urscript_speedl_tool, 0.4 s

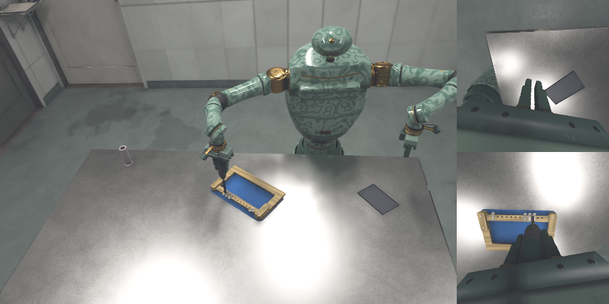R -146 1090 1123, 0 100 0, -89 0 47, 35. L 649 1122 1158, 1 100 0, -41 0 -91, 8. Base. Camera 1282, -7 66 74, 99 11 0

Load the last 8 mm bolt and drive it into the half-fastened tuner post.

speedl(in_tool([-0.001, -0.002, 0.011, 0.00, 0.00, 0.00]), a=5) # right
rq_move(196) # right
speedl(in_tool([0.000, 0.000, 0.000, 0.00, 0.00, 0.00]), a=5) # left
rq_move(234) # left
set_base([0.000, 0.000, 0.000])
